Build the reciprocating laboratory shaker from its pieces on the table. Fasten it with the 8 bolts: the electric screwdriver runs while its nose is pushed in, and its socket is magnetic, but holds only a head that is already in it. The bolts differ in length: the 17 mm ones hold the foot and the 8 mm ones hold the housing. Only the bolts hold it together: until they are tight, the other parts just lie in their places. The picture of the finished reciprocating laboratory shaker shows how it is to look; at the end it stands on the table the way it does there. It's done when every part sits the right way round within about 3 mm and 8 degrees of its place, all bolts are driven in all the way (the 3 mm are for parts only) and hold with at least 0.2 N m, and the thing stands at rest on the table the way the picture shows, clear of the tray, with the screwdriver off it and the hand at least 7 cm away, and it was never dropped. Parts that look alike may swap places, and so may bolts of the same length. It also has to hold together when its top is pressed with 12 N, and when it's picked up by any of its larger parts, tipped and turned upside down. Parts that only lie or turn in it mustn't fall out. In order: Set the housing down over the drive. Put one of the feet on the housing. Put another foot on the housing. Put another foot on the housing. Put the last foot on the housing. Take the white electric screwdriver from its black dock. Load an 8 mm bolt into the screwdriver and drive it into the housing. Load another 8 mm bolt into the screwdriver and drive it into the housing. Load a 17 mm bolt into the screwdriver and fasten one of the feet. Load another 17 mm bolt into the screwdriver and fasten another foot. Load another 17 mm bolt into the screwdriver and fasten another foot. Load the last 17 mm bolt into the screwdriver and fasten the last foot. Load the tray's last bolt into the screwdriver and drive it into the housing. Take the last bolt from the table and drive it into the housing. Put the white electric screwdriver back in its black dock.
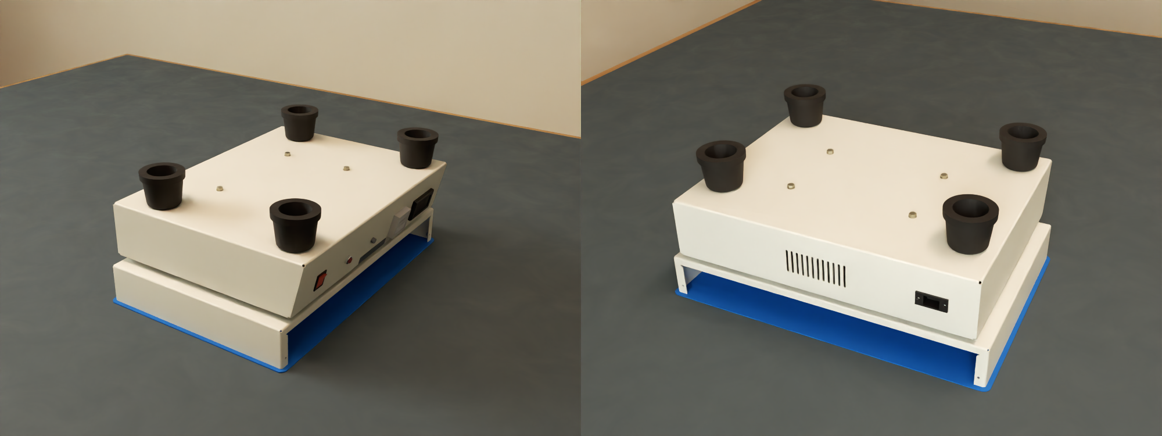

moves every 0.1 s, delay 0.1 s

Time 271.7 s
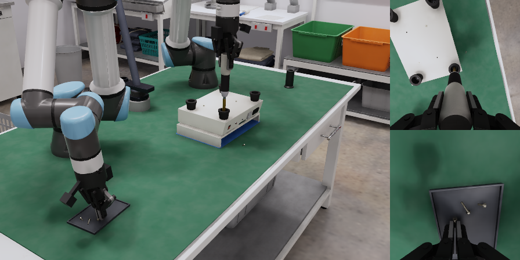C525 R441672486508599511418500557002 L528602598501600500560500420034

hold
L500506500
L500507500
hold
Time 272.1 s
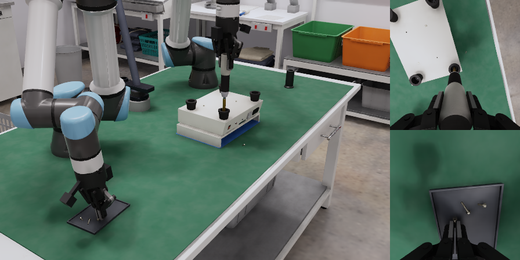C525 R441672486508599511418500557002 L528602598501600500560499420034

hold
L500507500
hold
hold
